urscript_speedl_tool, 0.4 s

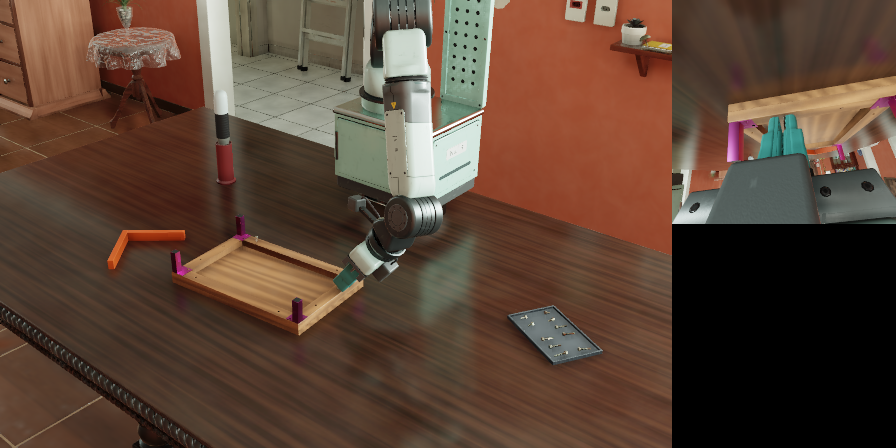R 12 769 1275, -50 78 37, -59 1 -81, 6. Camera 815, 0 46 89, 100 0 0

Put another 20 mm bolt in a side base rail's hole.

speedl(in_tool([-0.008, 0.002, -0.004, 0.02, 0.06, -0.02]), a=5)
rq_move(245)
